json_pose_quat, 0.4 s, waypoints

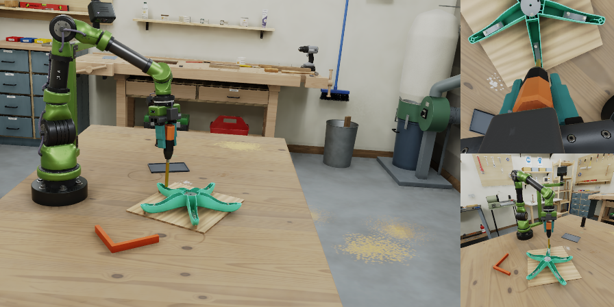R 331 53 187, 12 -10 -99, -64 -77 0, 36. Camera 527 -1404 626, 1 95 -30, 100 2 7
{"arm": {"position": [0.331, 0.053, 0.187], "rotation": [0.025, 0.938, -0.338, 0.072], "gripper": 0.036}}

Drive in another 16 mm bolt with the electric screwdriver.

{"arm": {"position": [0.354, 0.033, 0.199], "rotation": [0.026, 0.938, -0.338, 0.072], "gripper": 0.026}}
